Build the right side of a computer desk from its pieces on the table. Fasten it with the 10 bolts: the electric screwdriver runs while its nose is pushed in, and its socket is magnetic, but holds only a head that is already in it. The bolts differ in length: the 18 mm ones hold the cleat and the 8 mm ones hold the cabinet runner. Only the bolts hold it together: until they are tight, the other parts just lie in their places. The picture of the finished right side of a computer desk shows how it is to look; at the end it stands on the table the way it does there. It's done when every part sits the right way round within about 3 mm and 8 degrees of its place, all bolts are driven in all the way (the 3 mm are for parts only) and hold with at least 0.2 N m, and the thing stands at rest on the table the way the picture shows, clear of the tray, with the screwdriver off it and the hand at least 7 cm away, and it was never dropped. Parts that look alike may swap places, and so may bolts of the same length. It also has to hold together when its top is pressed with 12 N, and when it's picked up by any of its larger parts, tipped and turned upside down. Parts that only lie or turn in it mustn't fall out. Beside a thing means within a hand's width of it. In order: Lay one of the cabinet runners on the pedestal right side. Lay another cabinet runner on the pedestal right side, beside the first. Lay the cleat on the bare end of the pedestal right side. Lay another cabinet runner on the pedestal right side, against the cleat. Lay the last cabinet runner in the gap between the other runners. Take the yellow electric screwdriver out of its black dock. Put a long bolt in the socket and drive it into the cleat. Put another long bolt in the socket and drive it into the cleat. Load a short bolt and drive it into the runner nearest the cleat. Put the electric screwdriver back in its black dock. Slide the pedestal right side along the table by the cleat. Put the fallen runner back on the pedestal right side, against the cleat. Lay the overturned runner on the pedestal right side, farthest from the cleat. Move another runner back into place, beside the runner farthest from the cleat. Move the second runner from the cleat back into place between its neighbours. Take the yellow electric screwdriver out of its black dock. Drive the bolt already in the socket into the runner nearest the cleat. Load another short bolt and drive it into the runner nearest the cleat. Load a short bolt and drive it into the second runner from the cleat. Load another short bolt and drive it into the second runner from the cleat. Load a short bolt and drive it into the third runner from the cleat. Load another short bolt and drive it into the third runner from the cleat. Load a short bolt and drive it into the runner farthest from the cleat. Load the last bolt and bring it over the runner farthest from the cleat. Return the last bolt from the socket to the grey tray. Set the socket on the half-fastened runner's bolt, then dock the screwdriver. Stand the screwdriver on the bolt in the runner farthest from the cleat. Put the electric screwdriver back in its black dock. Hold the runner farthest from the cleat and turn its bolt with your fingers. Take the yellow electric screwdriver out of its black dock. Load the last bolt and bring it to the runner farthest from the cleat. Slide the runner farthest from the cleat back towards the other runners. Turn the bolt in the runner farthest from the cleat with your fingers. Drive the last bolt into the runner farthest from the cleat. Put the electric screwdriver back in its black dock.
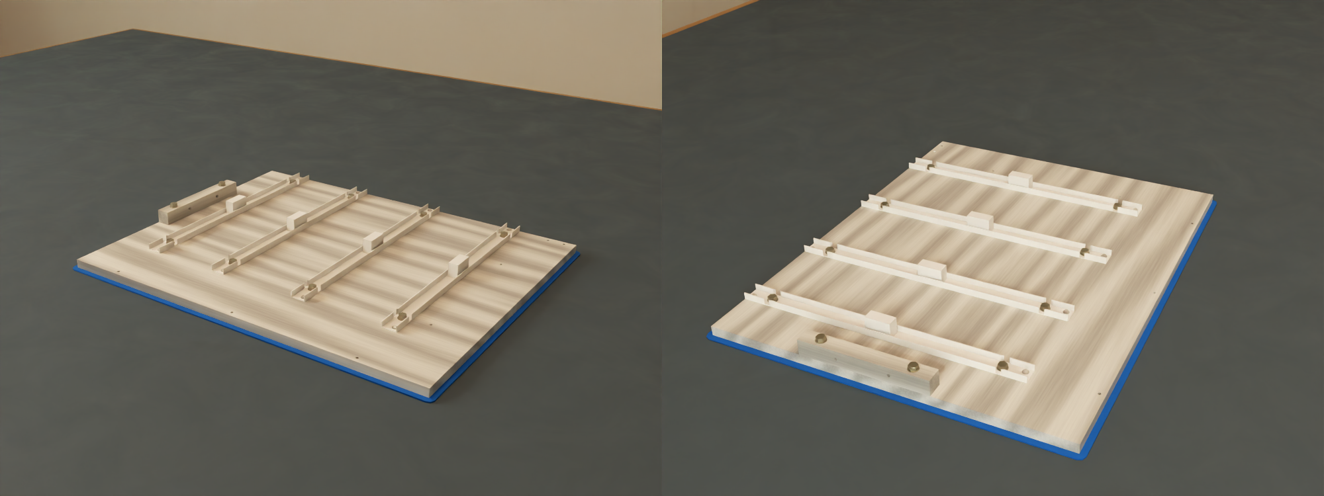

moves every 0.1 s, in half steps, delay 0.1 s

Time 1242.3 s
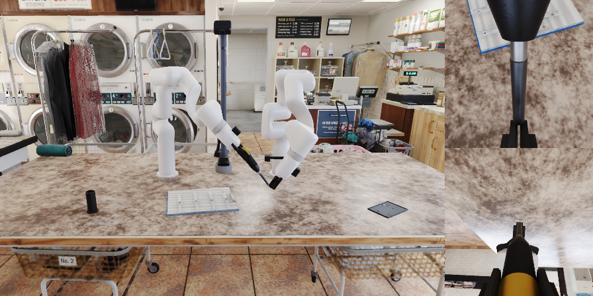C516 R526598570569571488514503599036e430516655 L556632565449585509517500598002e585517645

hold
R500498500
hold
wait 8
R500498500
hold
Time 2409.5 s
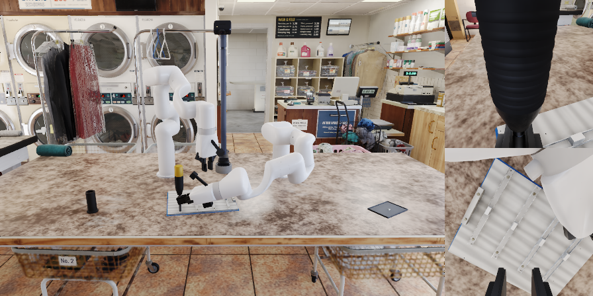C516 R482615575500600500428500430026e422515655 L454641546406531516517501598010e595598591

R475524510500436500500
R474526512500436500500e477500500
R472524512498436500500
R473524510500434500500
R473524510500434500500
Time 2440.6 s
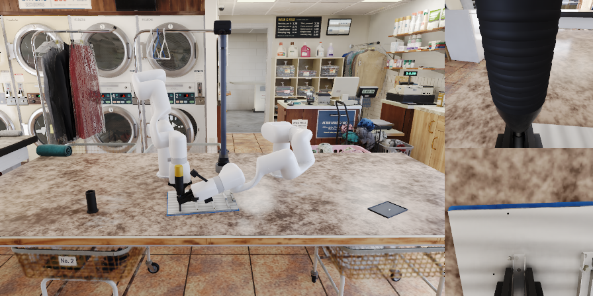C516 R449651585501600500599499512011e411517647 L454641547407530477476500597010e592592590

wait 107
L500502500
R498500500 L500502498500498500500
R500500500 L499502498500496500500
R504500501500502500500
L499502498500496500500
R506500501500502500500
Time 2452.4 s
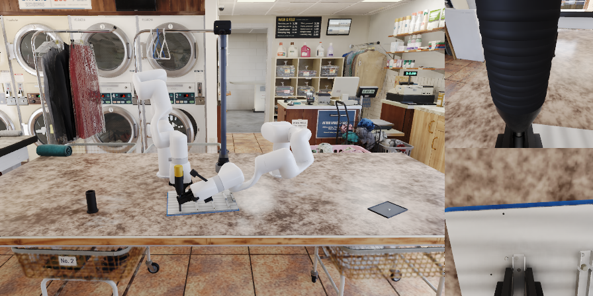C516 R450651585500600500599500510011e412517647 L454641547409530473472500596010e590592589

R496500501500496500500
R494500500
R492500500500496500500 L500500500500498500500
hold
R498500501 L500500500498496500500
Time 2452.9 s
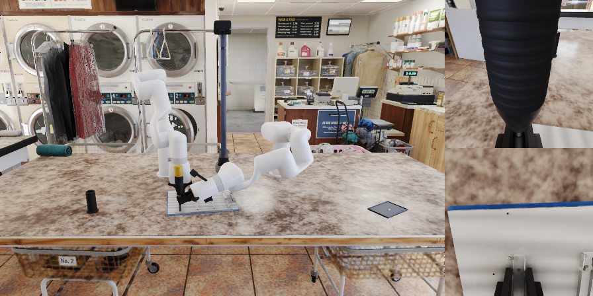C516 R449651585500600500599500512011e411517647 L454641547409530471470500595010e590591589

R500500500502502500500
R502500500 L498500500500496500500
R504500501500502500500
R506500501 L498500500500496500500
R508500502500502500500
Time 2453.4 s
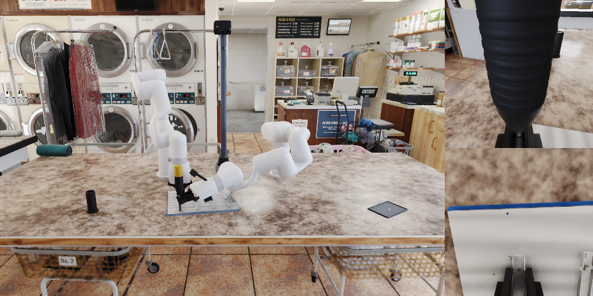C516 R449651585500600500599500512011e411517647 L454641547410531469467500594010e588591589

R510500502 L500500500500496500500
R506500501
R501500502 L500500500500498500500
R500500502 L500500500500498500500
R496500501500496500500
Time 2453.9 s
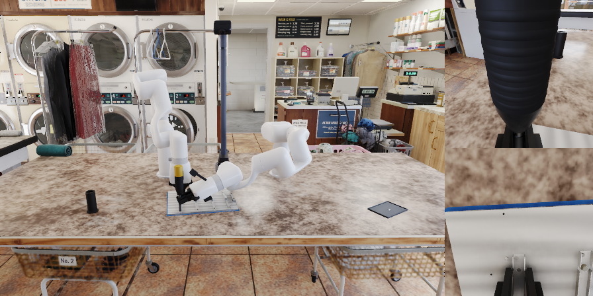C516 R449651585500600500599500510011e412517647 L454641547411531466464500593010e587591589

R494500500 L500500500500498500500
R492500500500496500500
Re484502496 L500500500498498500500
R498500500 L500500500500496500500
R500500500502502500500 L500500500500496500500
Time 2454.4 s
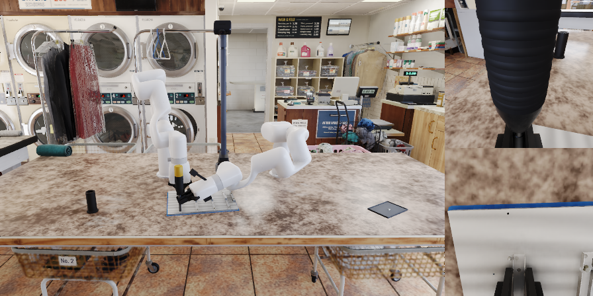C516 R449651585500600500599500512011e410517647 L454641547412530464463500593010e586591589

R502500500e493502496
R504500501 L500500500500498500500
R506500501500502500500 L500500500500496500500
R508500502
R508500502 L498500500500496500500
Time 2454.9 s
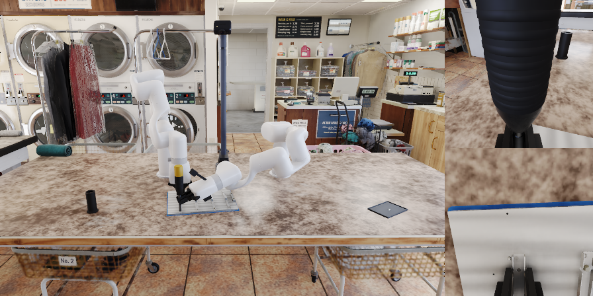C516 R449651585500600500599500511011e409517646 L454641547413530461460500591010e585590589

hold
R502500500 L500500500500498500500
R500500500 L500500500500498500500
R498500501500498498500
R494500500500496500500 L500500500500498500500
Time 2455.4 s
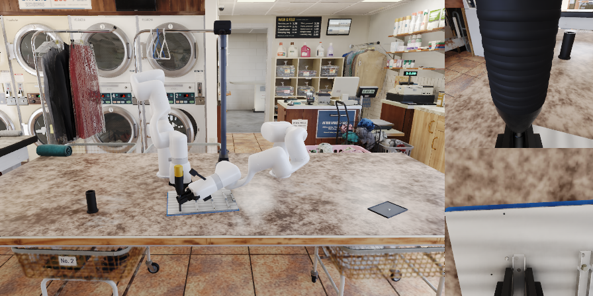C516 R449651585500600500599500511011e409517646 L454641547414531460458500591010e584590589

R492500500500496500500
L500500500500498500500
hold
hold
hold
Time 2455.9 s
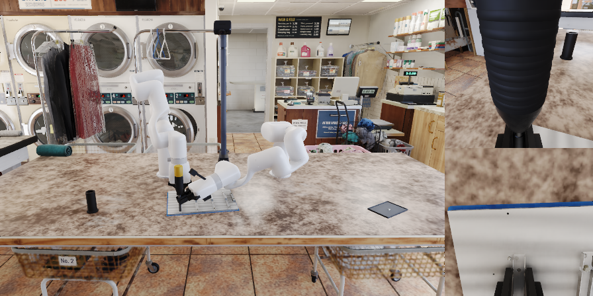C516 R449651585501600500599499512011e408518646 L454641547414531458456500590010e583590589

hold
hold
hold
hold
hold
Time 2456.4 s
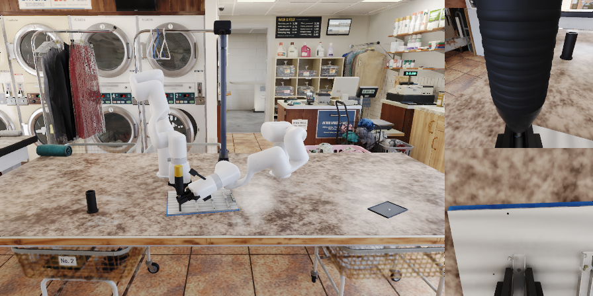C516 R449651585501600500599499512011e408518646 L454641547414531458456500590010e583590589

hold
hold
hold
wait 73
R498500500
R500500500
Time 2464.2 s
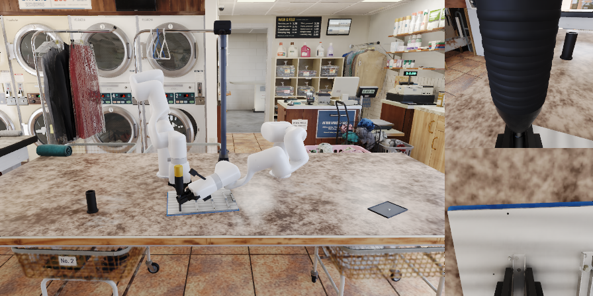C516 R449651585501600500599499512011e408518646 L454641547414531458456500590010e583590589

hold
hold
hold
hold
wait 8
R500500500500500500500 L500500500500506500500
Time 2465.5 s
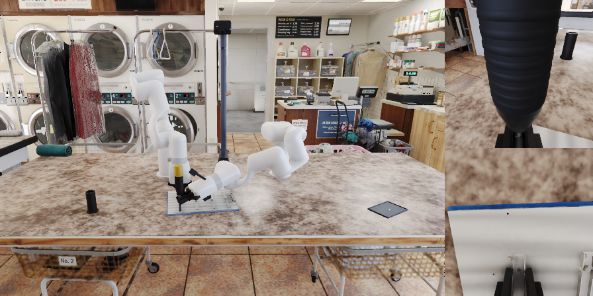C516 R449651585501600500599499512011e408518646 L454641547414531458456500590010e583590589

L500500500500512500500
L500500500500514500500
L500500500500514500500
L498500500500514500500
L500500500500512500500
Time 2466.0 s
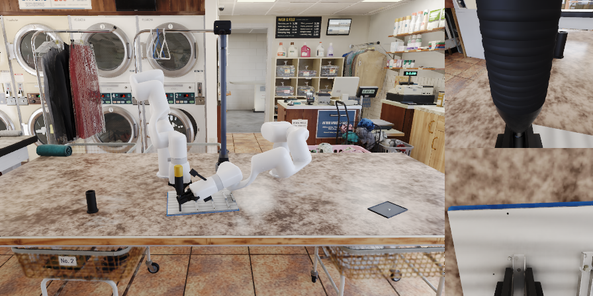C516 R449651585501600500599499512011e408518646 L454641547411531467465500594010e587590589

L500500500500512500500
L500500500500514500500
L500500498500514500500
L500500498500514500500
L500500498500514500500
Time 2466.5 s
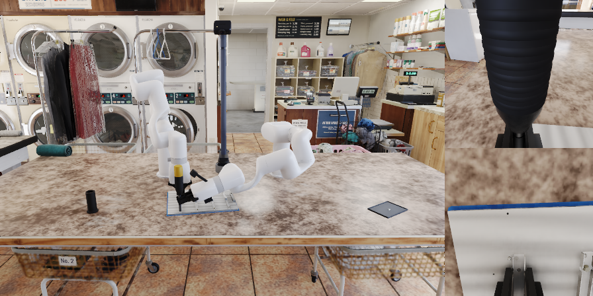C516 R449651585501600500599499512011e408518646 L454641547407531480479500598010e593593590

L500502498498514500500
hold
L502502499
L502502499500500500500
hold
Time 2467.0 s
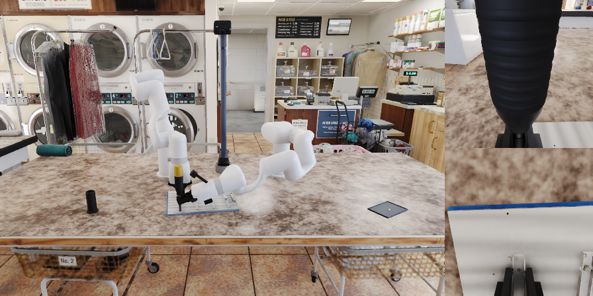C516 R449651585501600500599499512011e408518646 L454641547406530487486501599010e594594590

hold
hold
hold
hold
hold
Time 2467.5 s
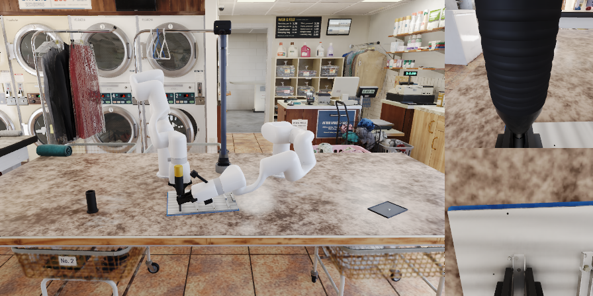C516 R449651585500600500599500512011e408518646 L454641547405530487487500599010e594595590

hold
hold
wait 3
L500500498500504498500
L500500498500510498500
L500500498500514500500
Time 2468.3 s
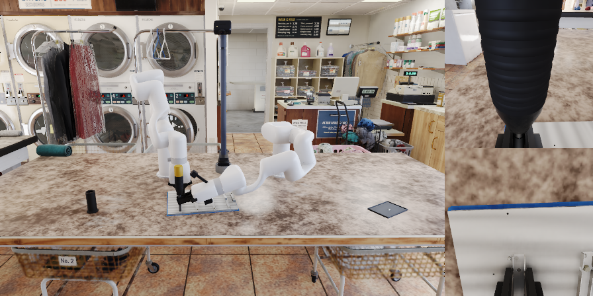C516 R449651585501600500599499512011e408518646 L454641547405530488488500599010e595595590

L500500498498514500500
L500500500498514500500
L502500499498512500500
L502500499500512500500
L500500498500514500500
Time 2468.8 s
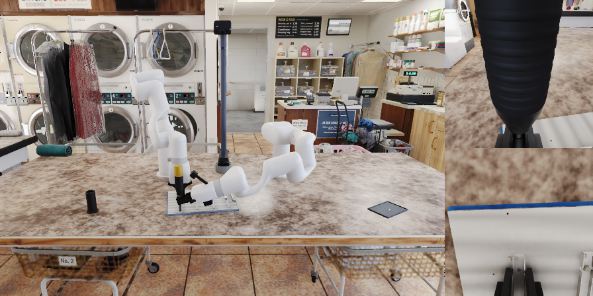C516 R449651585501600500599499512011e408518646 L454641547405530501501500600010e596597591

L500500498500514500500
L500500498498514500500
L500500498498514500500
L500500498500512500500
L500500498500508500500
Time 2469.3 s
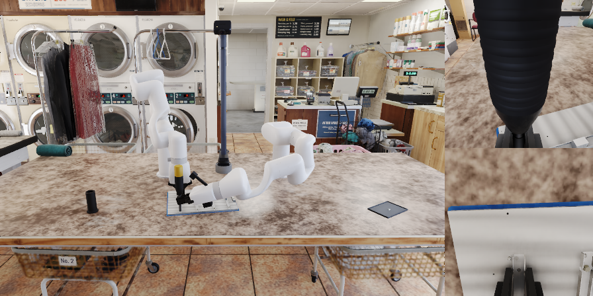C516 R449651585501600500599499512011e408518646 L454641546406530513514500599010e595599591

hold
hold
hold
hold
hold
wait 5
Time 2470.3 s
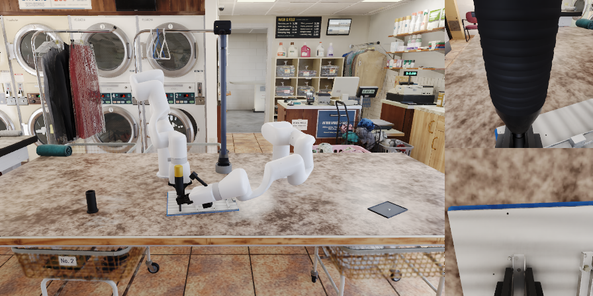C516 R449651585500600500599500512011e408518646 L454641546406530517518500598010e595599591

hold
hold
L500500500498504500500
L500500500498508500500
L500500500500512500500
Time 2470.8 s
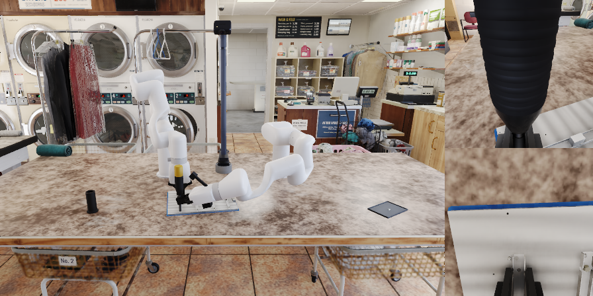C516 R449651585500600500599500512011e408518646 L454641546407530519520500598010e595599591

L500500500500514500500
L500500500500512500500
L500500500498512500500
L500500500498514500500
L500500500500512500500
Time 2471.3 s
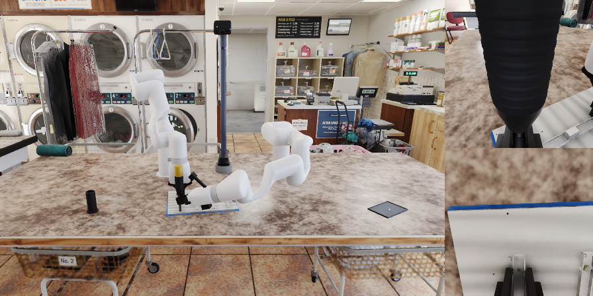C516 R449651585500600500599500512011e408518646 L454641546410530530531500595010e591600590

L500500498500512500500
L500500500498512500500
L500500500498510500500
hold
hold
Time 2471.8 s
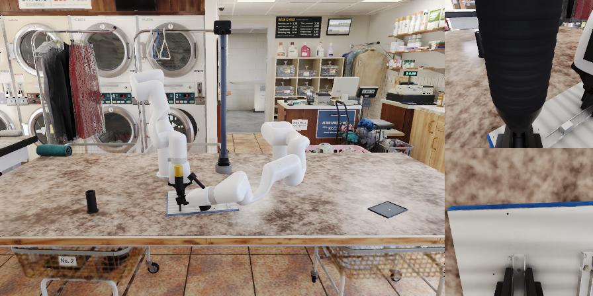C516 R449651585500600500599500512011e408518646 L454641546413531539541500591010e586600590

L500500500500500500500
hold
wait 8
L500500500500498500500
L500500500500492500500
L500500500500488500500
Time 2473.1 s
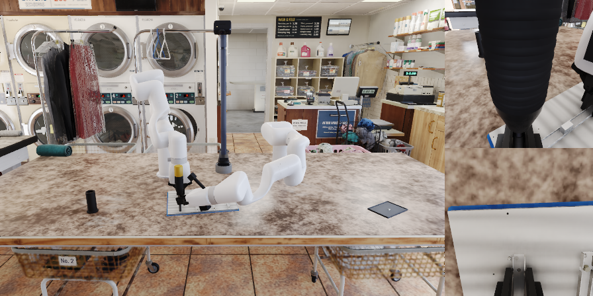C516 R449651585501600500599499512011e408518646 L454641546413531538540500592010e586600590

L500500500500486500500
L500500500500486500500
L500500500500486500500
L500500500500490500500
hold
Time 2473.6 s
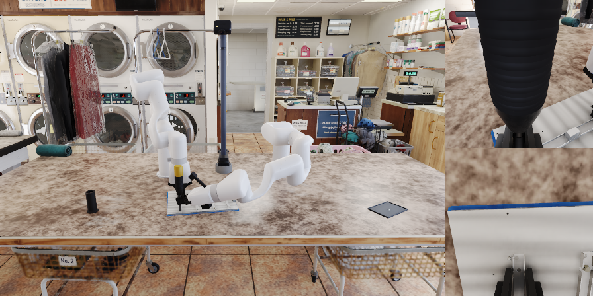C516 R449651585501600500599499512011e408518646 L454641546408531526527500596010e592600590

L500500500500498500500
hold
hold
hold
hold
